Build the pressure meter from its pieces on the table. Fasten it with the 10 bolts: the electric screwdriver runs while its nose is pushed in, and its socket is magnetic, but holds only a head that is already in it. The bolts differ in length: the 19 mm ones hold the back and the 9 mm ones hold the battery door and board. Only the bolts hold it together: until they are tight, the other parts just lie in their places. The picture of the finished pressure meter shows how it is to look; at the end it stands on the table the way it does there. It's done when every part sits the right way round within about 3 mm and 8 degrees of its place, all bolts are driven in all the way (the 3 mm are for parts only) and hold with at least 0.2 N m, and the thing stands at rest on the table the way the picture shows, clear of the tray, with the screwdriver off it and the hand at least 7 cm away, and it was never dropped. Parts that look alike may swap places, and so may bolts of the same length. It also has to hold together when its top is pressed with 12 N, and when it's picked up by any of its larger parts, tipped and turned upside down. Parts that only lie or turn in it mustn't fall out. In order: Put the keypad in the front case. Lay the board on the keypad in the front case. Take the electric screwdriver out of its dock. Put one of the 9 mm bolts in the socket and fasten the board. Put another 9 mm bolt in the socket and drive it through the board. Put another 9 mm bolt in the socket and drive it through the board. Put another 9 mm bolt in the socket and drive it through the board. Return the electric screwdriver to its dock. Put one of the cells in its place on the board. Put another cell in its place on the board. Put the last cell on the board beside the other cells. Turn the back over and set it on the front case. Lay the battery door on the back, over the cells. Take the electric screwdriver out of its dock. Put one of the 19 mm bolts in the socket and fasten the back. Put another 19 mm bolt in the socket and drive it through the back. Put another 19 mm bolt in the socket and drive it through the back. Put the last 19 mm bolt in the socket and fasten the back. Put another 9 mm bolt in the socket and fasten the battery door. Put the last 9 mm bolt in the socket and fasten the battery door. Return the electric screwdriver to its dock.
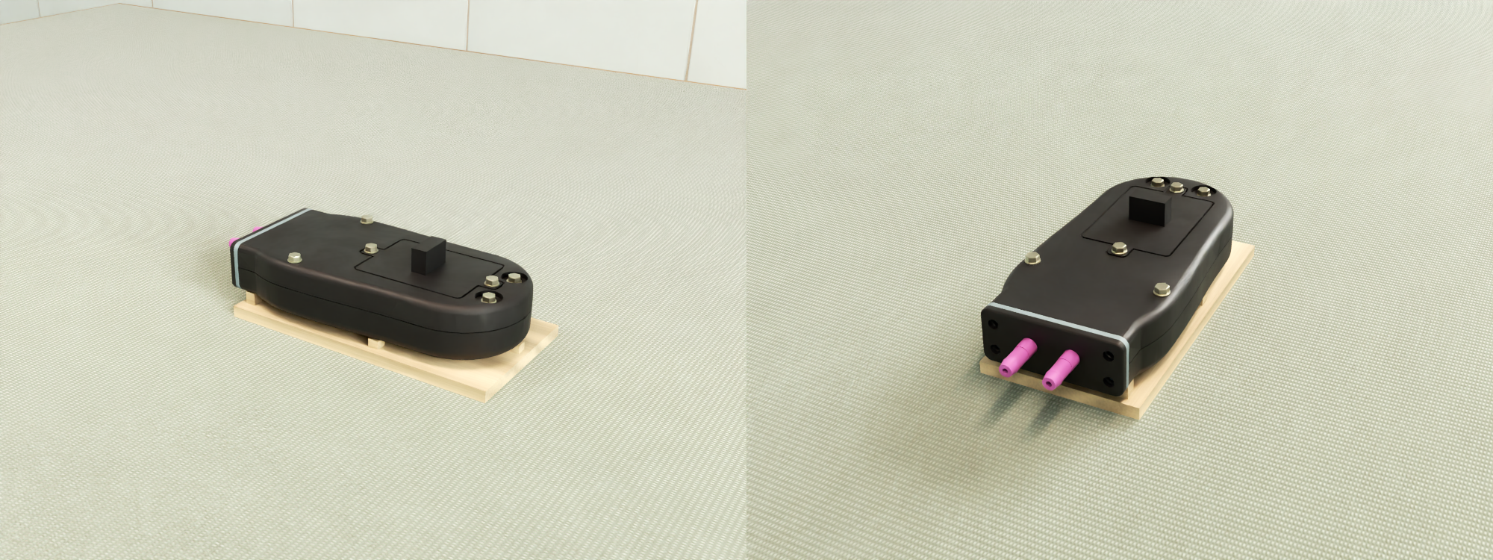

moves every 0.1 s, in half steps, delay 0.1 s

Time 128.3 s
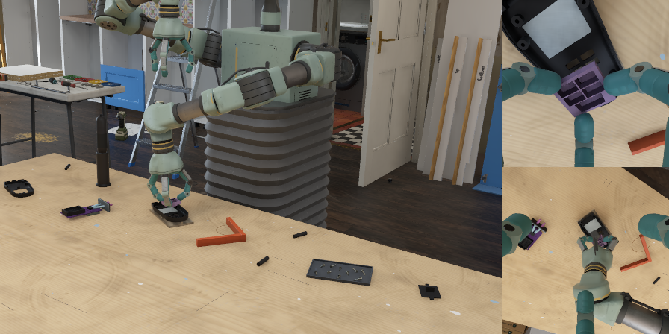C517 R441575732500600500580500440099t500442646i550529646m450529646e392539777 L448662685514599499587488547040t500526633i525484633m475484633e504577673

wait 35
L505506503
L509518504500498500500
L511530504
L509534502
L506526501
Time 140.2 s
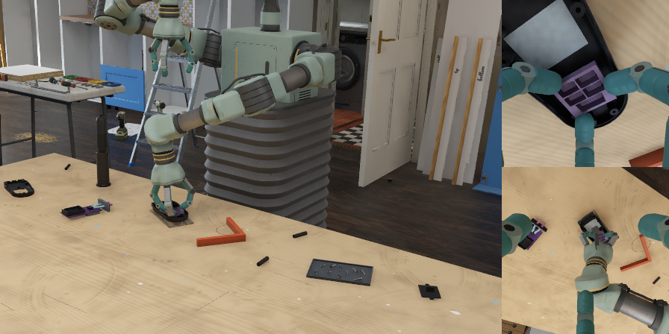C517 R441575732500600500580500440099t500442646i550529646m450529646e392539777 L450669685517599501587485548040t500526633i525484633m475485633e504582673

L500500502
hold
L498498502
hold
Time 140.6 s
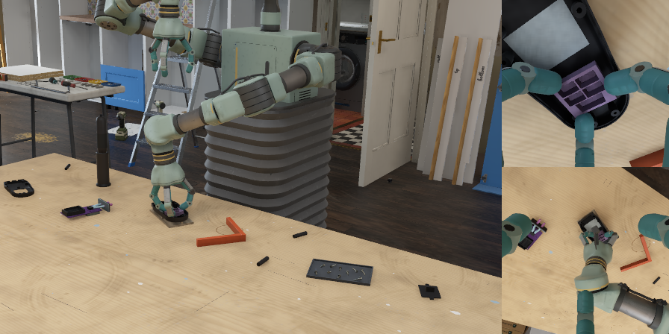C517 R441575732500600500580500440099t500442646i550529646m450529646e392539777 L449669685517599501587485548040t500526633i525484633m475485633e503582674

L498498502
hold
L498498500
L500498500
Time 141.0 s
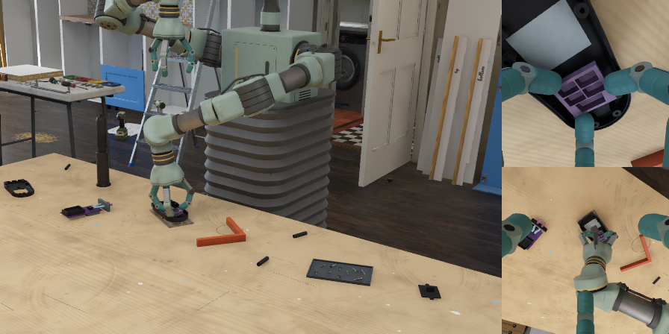C517 R441575732500600500580500440099t500442646i550529646m450529646e392539777 L449670685517599501587485548040t500526633i525484633m475485633e503583674

hold
L502500502
hold
Lm508502497
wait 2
Lm509503496
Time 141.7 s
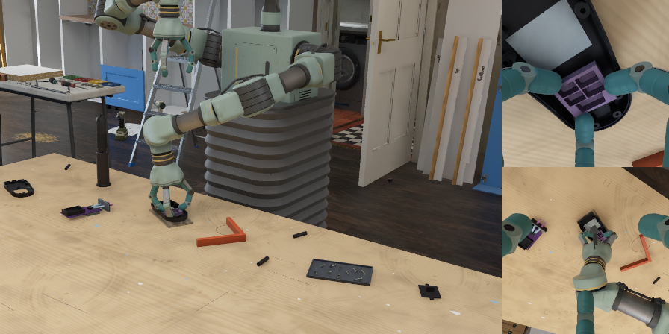C517 R441575732500600500580500440099t500442646i550529646m450529646e392539777 L449670685517599501587485548040t500526633i525484633m475485633e503583674

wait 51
Lm509502496
hold
hold
hold
hold
hold
hold
Li492502497m508502497
Lt500499500i496501499m504501499
Lt500501500i501500500m499500500
Lt500502500i502499500m498499500
Lt500504500i503498501m497498500
Lt500503500i502499500
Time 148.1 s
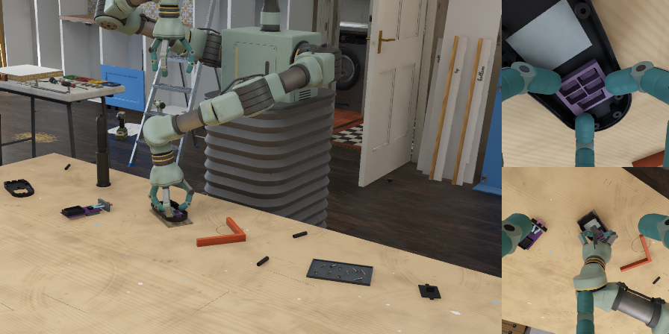C517 R441575732500600500580500440099t500442646i550529646m450529646e392539777 L449670685517599501587485548043t500528633i526484633m474484633e503583674

L504498499
hold
Lm498499501
L502490502
L502480502
L500464502t500502501i502499502m496497504
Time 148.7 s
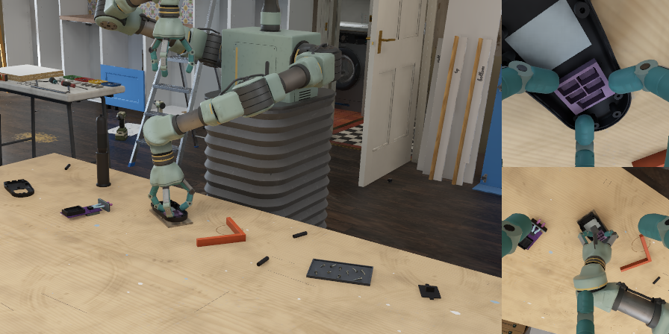C517 R441575732500600500580500440099t500442646i550529646m450529646e392539777 L449670685517599501587485548047t500530633i527483633m472483633e503582674

L502452500i501500500m500500499
L502448502t500505505i505498506m496498505
L504452501t500506505
L502464502
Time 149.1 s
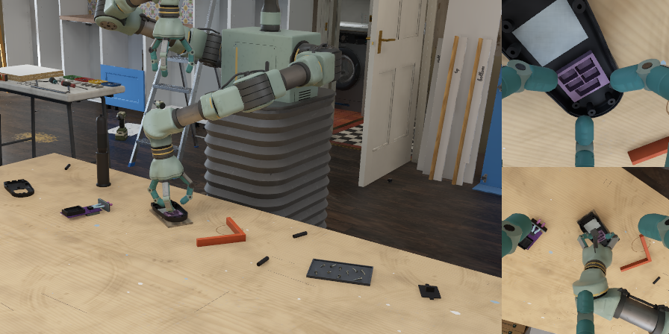C517 R441575732500600500580500440099t500442646i550529646m450529646e392539777 L449663685516599501587485548054t500533637i531482637m469481637e504577673

L502478502t500503502m500500502
hold
Lm500501500
Lt500500499
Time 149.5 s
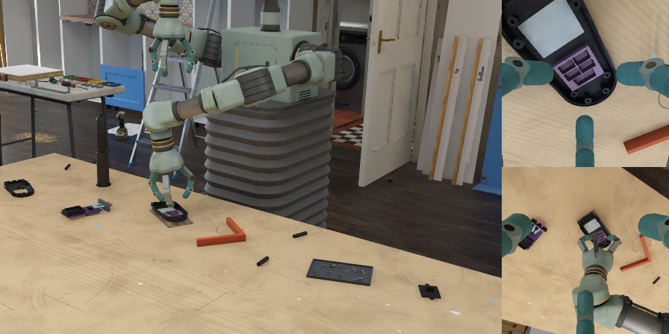C517 R441575732500600500580500440099t500442646i550529646m450529646e392539777 L449660685516599501587485548059t500537640i533481639m467480640e504576673

Lt500501500
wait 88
L502488500
L502472500
L502458500
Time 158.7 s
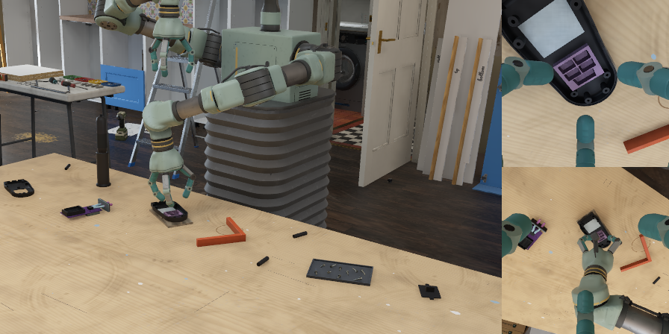C517 R441575732500600500580500440099t500442646i550529646m450529646e392539777 L449659685517599501587485548060t500538640i533481639m467481640e504575673

L502452500
L502458500
L502470502
hold
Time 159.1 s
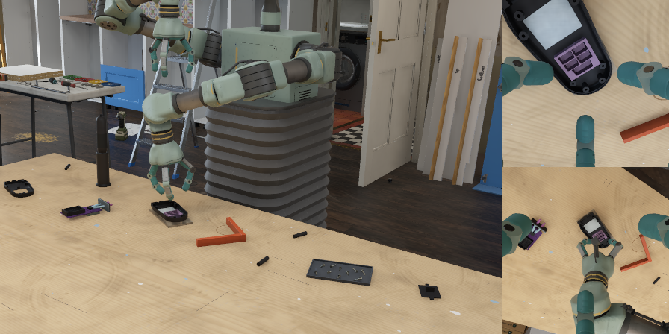C517 R441575732500600500580500440099t500442646i550529646m450529646e392539777 L448653685516599501587485548060t500538640i533481639m467481640e504571672

hold
hold
hold
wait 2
B502500500
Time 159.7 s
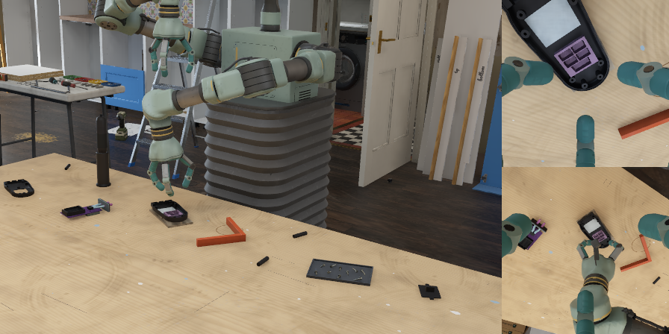C517 R441575732500600500580500440099t500442646i550529646m450529646e392539777 L448652685517599501587485548060t500538640i533481639m467481640e504570672

B510500501
B521500502
B527500503
B524500503
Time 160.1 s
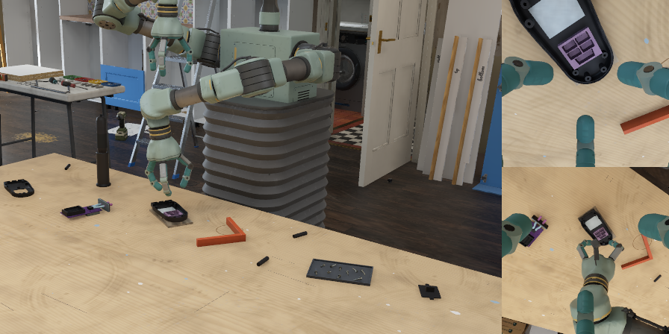C517 R438575727500600500580500440099t500442646i550529646m450529646e388539771 L445652680516599501586485548060t500538640i533481639m467481640e501570667

B514500502
hold
hold
hold
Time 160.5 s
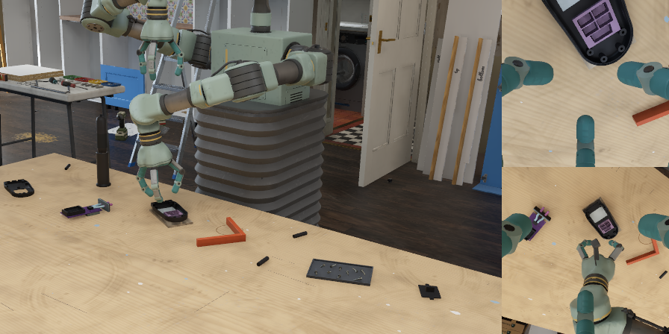C517 R436575724500600500580500440099t500442646i550529646m450529646e386538767 L443652676517599501586485548060t500538640i533481639m467481640e499570663

hold
hold
hold
hold
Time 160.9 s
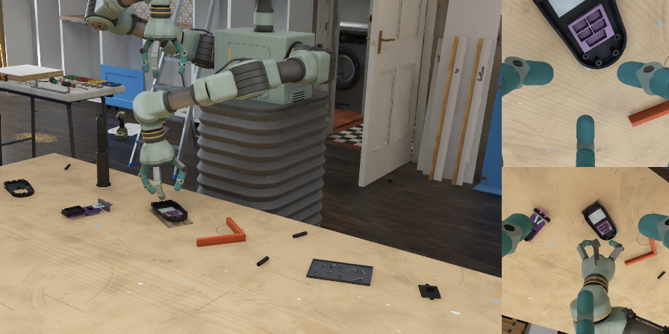C517 R435576723500600500580500440099t500442646i550529646m450529646e386539768 L443652676517599502586485548060t500538640i533481639m467481640e499570664

hold
hold
hold
hold
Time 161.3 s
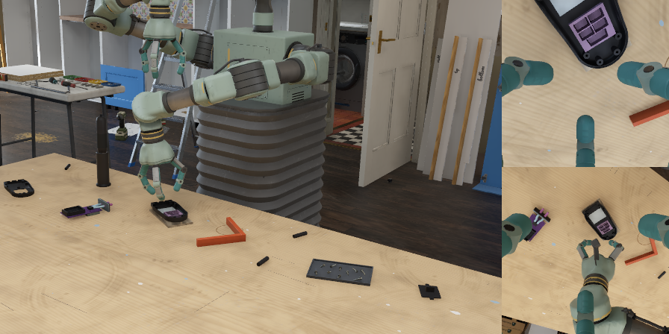C517 R436575724500600500580500440099t500442646i550529646m450529646e386539768 L443652676516599501586485548060t500538640i533481639m467481640e499570664

hold
hold
hold
hold
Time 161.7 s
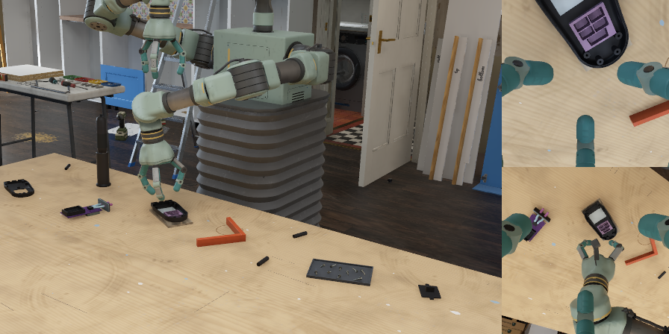C517 R436576724500600500580500440099t500442646i550529646m450529646e386539768 L443652676517599501586485548060t500538640i533481639m467481640e499570664

Rt500496501i504502501m496502501
Rt500491502i511506502m489506502
Rt500482501i517510501m483510501
Rt500483500i516509499m484509499
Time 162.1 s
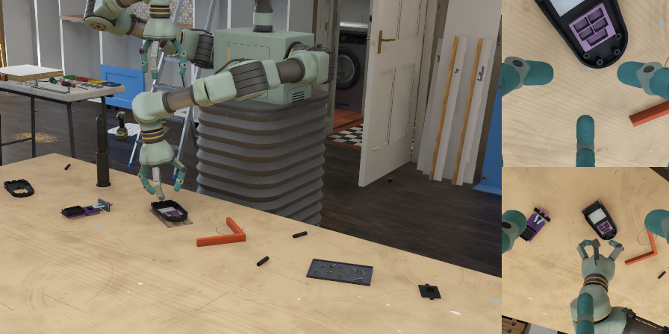C517 R436575724500600500580500440124t500431648i561535648m439535648e386539768 L443652676517599501586485548060t500538640i533481639m467481640e499570664

hold
Rt500492498
Rt500496499
Rt500499500
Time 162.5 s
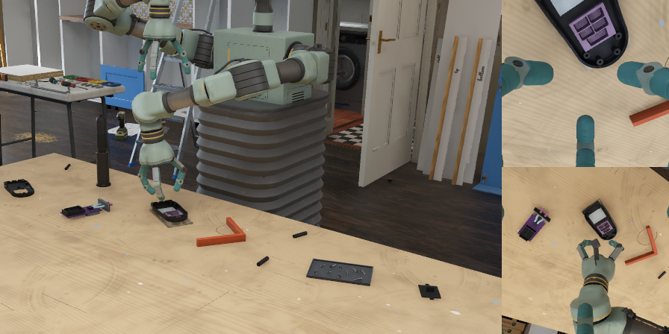C517 R436575724500600500580500440142t500417646i570540647m430540647e386539768 L443652676517599501586485548060t500538640i533481639m467481640e499570664

Rt500501500
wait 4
R500502500500498500500t500502501i498499501m502499501
R491514494500492500500t500507502i492495503m508495503
R477532486500484500500t500514504i483490505m517490505
R462552475500474500500t500522504i470483505m530483505
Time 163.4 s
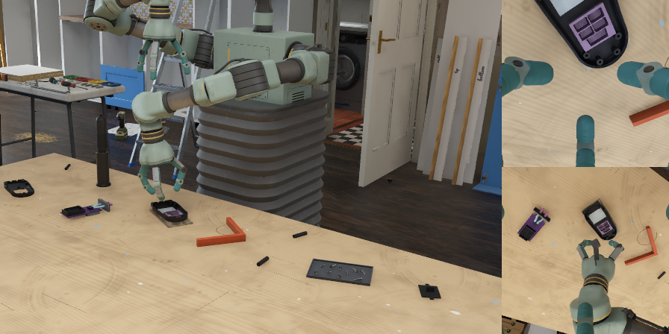C517 R435577723500600500581500442136t500423648i566538649m434538649e386540768 L443652676517599501586485548060t500538640i533481639m467481640e499570664

R448568465500466500500t500520502i473485502m527485502
R437584459500460500500t500522500i472484498m528484498
R430592455498456500500t500511498i487493497m513493497
R426598453498452500500t500486496i518510495m482510495
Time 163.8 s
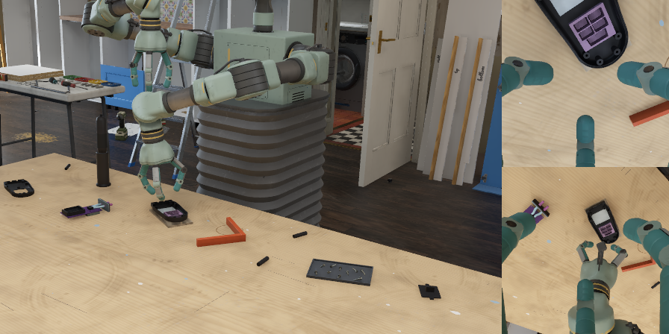C517 R426589717501600500591499459063t500452651i530518650m470518650e383546770 L443652676517599501586485548060t500538640i533481639m467481640e499570664

R426598453498452502500t500484496i519511496m481511496
R426600455498452502500t500496497i514508497m486508497
R426600455498452502500t500507499i493496498m507496498
R428602453498450500500t500516500i479488497m521488497
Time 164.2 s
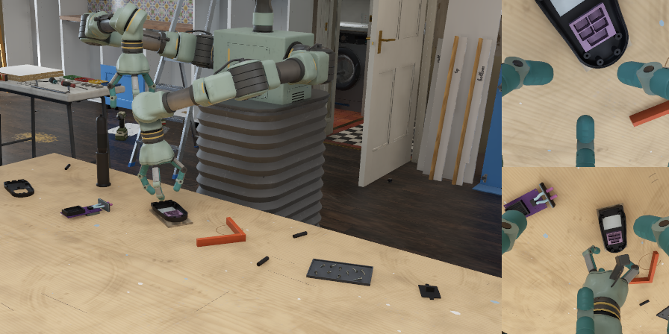C517 R415602711500600500598500481097t500441647i548527647m452527647e380554771 L443652676517599501586485548060t500538640i533481639m467481640e499570664

R427602451498450500500t500519498i468482492m532482492
R427604451500450500500t500526495i466480487m534480487
R428602453498452502500i480488485m520488485
R428600455498452502500t500493501i511506497m489506497
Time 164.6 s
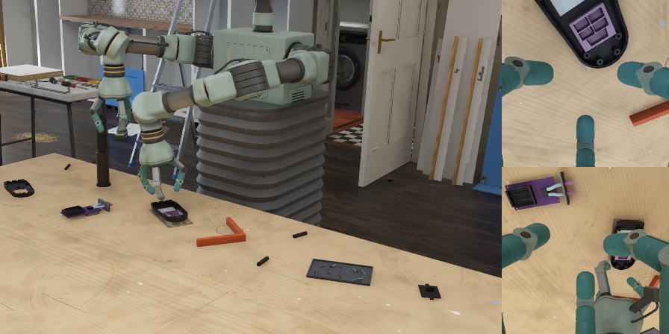C517 R402621702501600500599499510019t500470643i510505635m490505635e380562769 L443652676517599501586485548060t500538640i533481639m467481640e499570664

R426600457498452502500t500496497i518510498m482510498
R426600457498452502500t500497493i519511503m481511503
R426602455498450502500t500504490i508505500m492505500
R426602453498450502500t500501494
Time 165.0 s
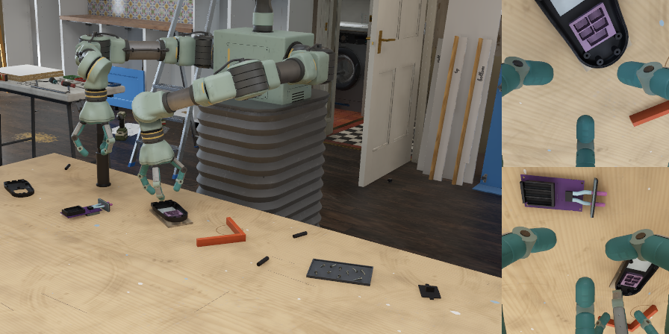C517 R392634696501600500595499532049t500465639i528516635m473516635e381570765 L443652676517599501586485548060t500538640i533481639m467481640e499570664

R428600455498452500500i501501500m499501500
R433592458498456500500
R442578464498462500500
R456558472498470502500
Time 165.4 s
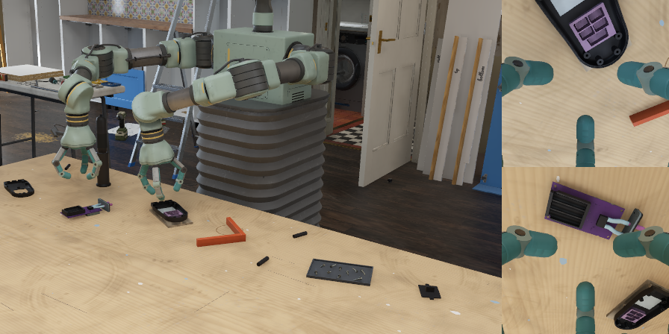C517 R381650689501600500584499555052t500466635i529517635m471517635e385578758 L443652676517599501586485548060t500538640i533481639m467481640e499570664

R469540479498480502500
R484522489498488502500
R493508495
hold
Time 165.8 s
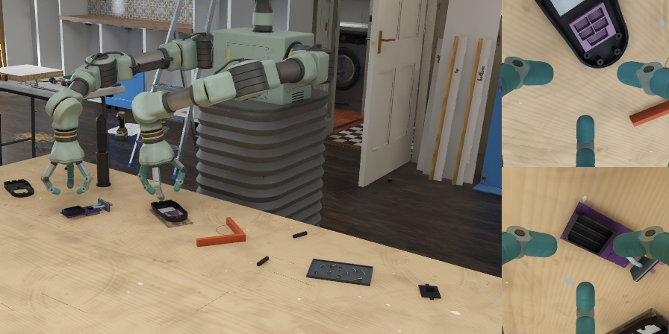C517 R375657686501600500577500564052t500466635i529517635m471517635e388581754 L443652676517599501586485548060t500538640i533481639m467481640e499570664

hold
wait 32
R504500501
R507514503
R511532502
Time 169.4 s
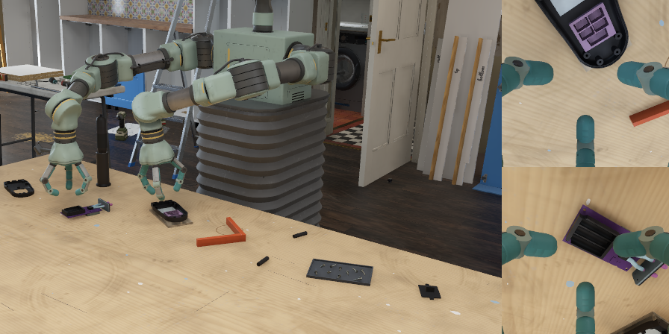C517 R375657686500600500577500564052t500466635i529517635m471517635e388582754 L443652676517599501586485548060t500538640i533481639m467481640e499570664

R513550502
R513558502500502500500
R511556502
R509548502
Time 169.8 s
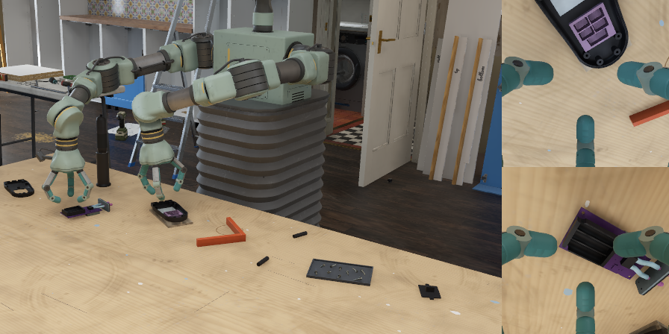C517 R376665686500600500577500564052t500466635i529517635m471517635e390587753 L443652676517599501586485548060t500538640i533481639m467481640e499570664

R506540501
R504532501t500504498i497498498m503498498
R502522502t500509499i494496499m506496499
Rt500502500i497498499m503498499
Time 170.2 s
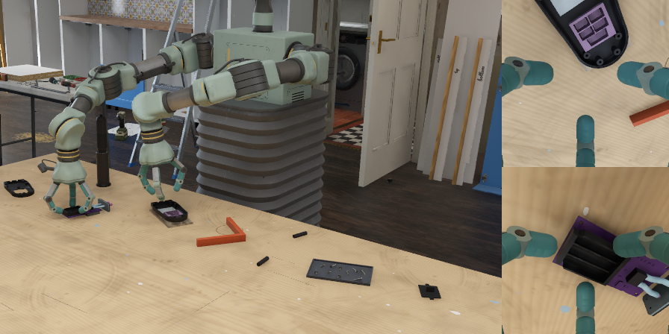C517 R377672686500600500577500563045t500470633i527515634m473515634e392591752 L443652676517599501586485548060t500538640i533481639m467481640e499570664

Rt500503499i494497498m506497498
Rt500505497i491495495m509495495
Ri490495495
Rt500504498
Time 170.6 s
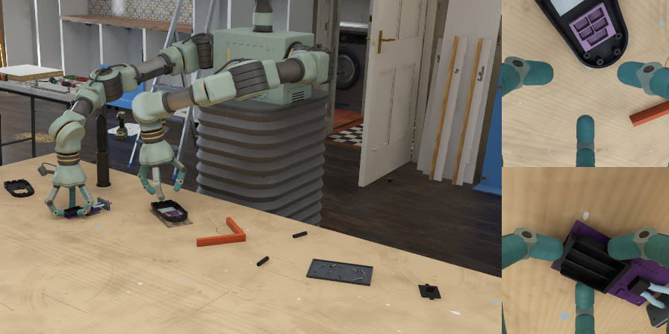C517 R377673686500600500577500563041t500472633i526513633m475513633e392591752 L443652676517599501586485548060t500538640i533481639m467481640e499570664

hold
Ri491497496
Rm509497496
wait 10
R504496501
R502484502 L513494495498496502500
R502466502i490498496 L529490490498490502500
R504440501 L551482480496484503500
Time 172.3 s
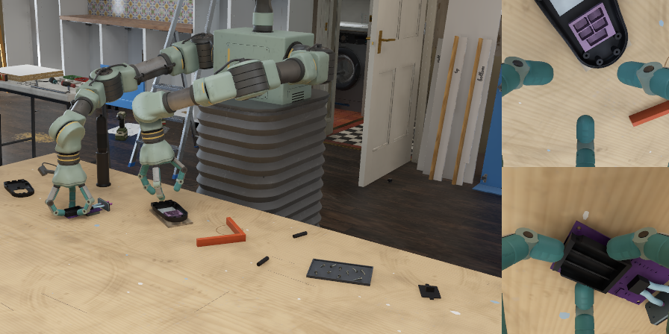C517 R377671686500600500577500563041t500472632i525513633m475513633e391590752 L444652676516599501586486550060t500538640i533481639m467481640e501570663

R509416502500498500500t500503499 L572478474497478505500
R537412501502484500500m510497496 L591472466495470505500
R569422499502466498500 L606468459495464507500
R604448498502446498500 L615468453495462507500
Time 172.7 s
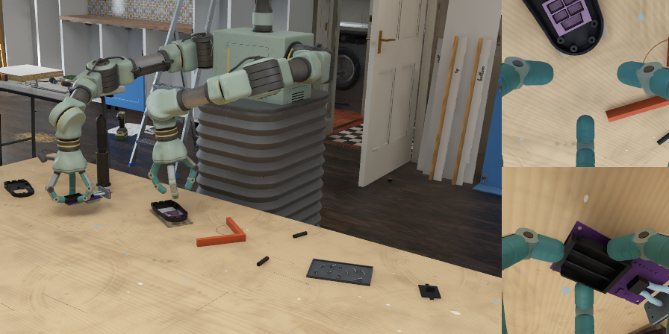C517 R380660686500600500573500568041t500473632i525514633m475513633e388583754 L456648671513599501578489561060t500538640i533481639m467481640e513566656

R622472498501434496500 L621468452495460507500
R632488498501428496500 L621468452495460507500
R636492498501426494500 L619466452495460507500
R638494497501426494500m510498495 L619466452497460507500
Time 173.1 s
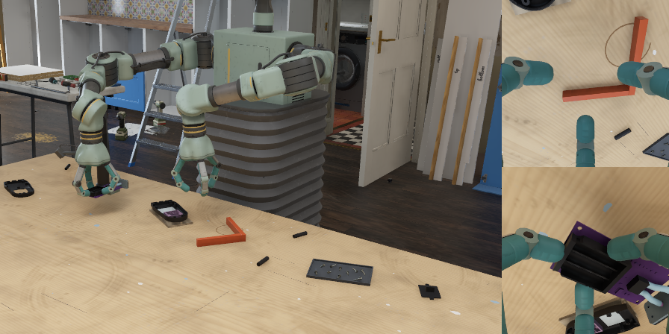C517 R402656685502600501540498591041t500473632i525514633m475513633e389580753 L476643662508600500562494578060t500538640i533481639m467481640e534563649

R638496497501426494500 L621466452497460507500
R638496497501426494500 L621466452497460507500
R636498500499426494500 L621466452497460507500
R635496500499426494500 L617466453497460507500
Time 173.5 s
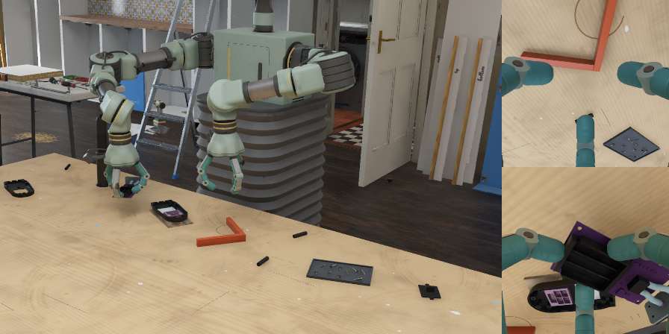C517 R420656684504600502507497600041t500473632i525514633m475514633e393579747 L492639655505600500547497588060t500538640i533481639m467481640e557561648

R633496500499426494500 L613466453497460507500
R629496501498428492500 L604470457497464505500
R623500502498432492500 L592474461499468504500
R603510504497444494500 L575478469499474504500
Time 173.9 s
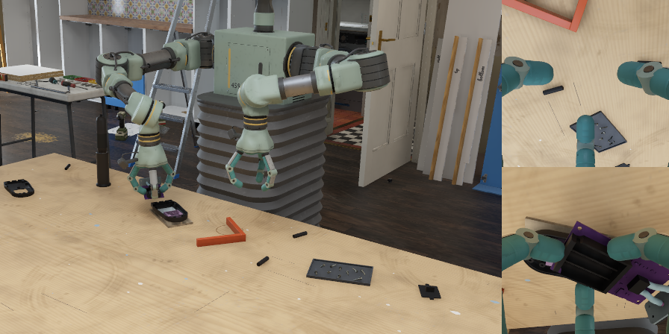C517 R440656684506600504469498595041t500473632i525514633m475514633e400579739 L508634648501600500528500596060t500538640i533481639m467481640e576560652

R574526504497460494500t500502500 L557484479498480502500
R545536503499476496500m511498496 L537488489498486502500
R521542502i490498496 L520492496
R509532502m511498495
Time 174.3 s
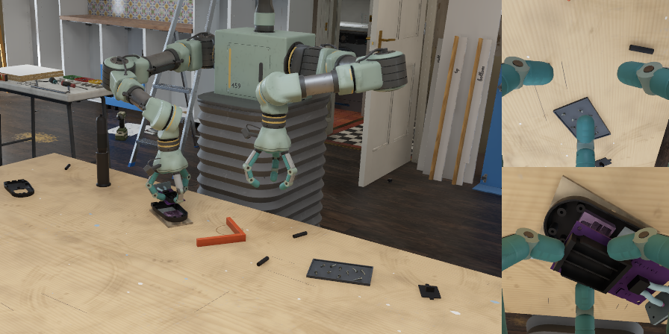C517 R450661684508600504452500588041t500473633i525514633m475514633e404582735 L516633645499600499519501598060t500538640i533481639m467481640e585560654

R502520502
hold
R500500502
Ri489498495
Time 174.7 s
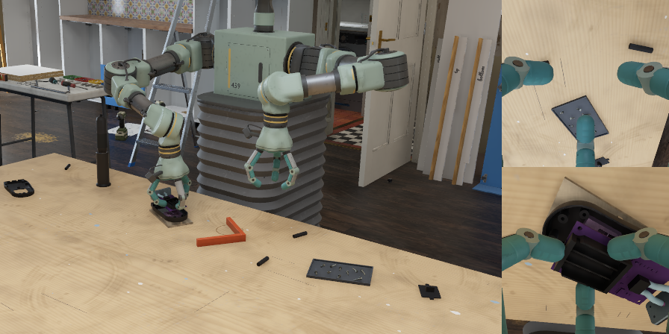C517 R450664684508600505452500588041t500473633i525514633m475514633e405584735 L516633645499600499519501598060t500538640i533481639m467481640e585560655

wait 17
Ri488498495
Rt500501500
hold
hold
hold
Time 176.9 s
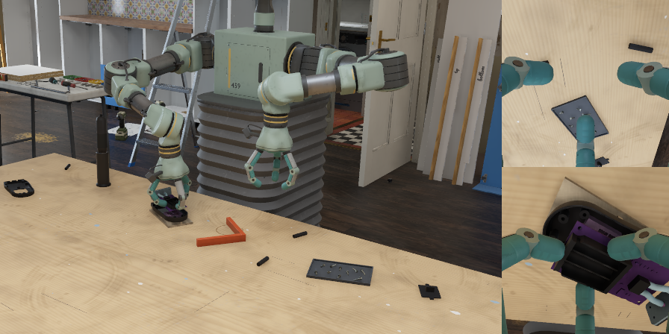C517 R450664684508600504452500588041t500473633i525514633m475514633e405584735 L516633645499600499519501598060t500538640i533481639m467481640e585560654

hold
hold
hold
hold
hold
Rm512497494
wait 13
Ri488499495
hold
hold
hold
hold
hold
hold
hold
hold
hold
hold
hold
hold
Rt500501500
hold
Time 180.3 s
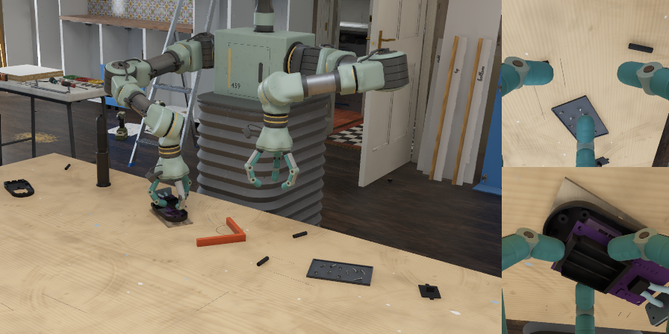C517 R450664684508600504452500588041t500473633i525514633m475514633e405584735 L516633645499600499519501598060t500538640i533481639m467481640e585560654

hold
Rm513498494
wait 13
Ri487498494
R499500504498500502500
R495502507494502503500
R495504507
